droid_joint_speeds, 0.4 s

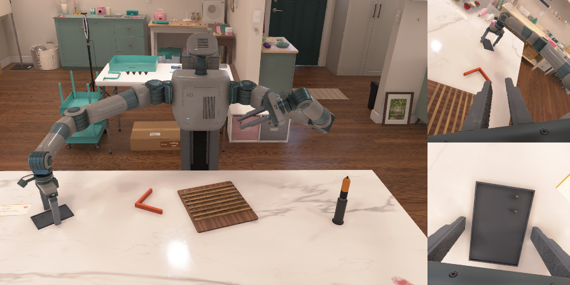R joints 80 56 -83 54 -93 86 50, 666 -628 775, -1 1 -100, -80 -61 0, 118. L joints 77 53 -46 102 -49 73 8, 563 155 1149, -1 -91 -42, -70 -29 65, 24. Torso joints 592. Base. Camera 1974 -41 1775, -89 5 -45, 5 100 3

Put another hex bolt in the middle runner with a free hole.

[0.04, 0.14, 0.07, 0.14, 0.06, -0.03, -0.23, 0.08, 0.00, 0.00, 0.00, 0.00, 0.00, 0.00, 0.00, 0.81, 0.000, 0.000, 0.000, 0.000]
